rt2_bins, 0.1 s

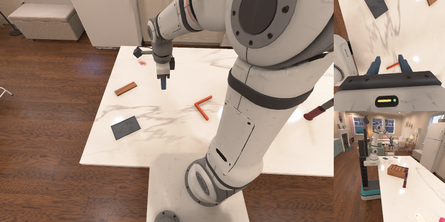R 432 168 295, 0 -1 -100, 100 7 0, 50. Base. Head 0 58. Camera -10 152 759, 53 0 -85, 0 -100 0

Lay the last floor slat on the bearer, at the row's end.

0 125 132 128 129 129 130 140 127 128 127 128 128
